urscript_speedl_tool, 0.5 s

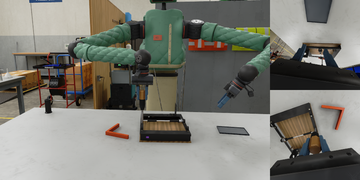R 38 284 1123, 0 100 2, -100 0 9, 30. L 456 322 1127, -53 82 20, -36 -1 -93, 60. Camera 475, 0 21 98, 100 0 0

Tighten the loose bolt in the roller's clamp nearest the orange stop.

speedl(in_tool([0.000, 0.000, 0.002, 0.00, 0.00, 0.00]), a=5) # right
rq_move(207) # right
speedl(in_tool([0.000, 0.000, 0.000, 0.00, 0.00, 0.00]), a=5) # left
rq_move(117) # left
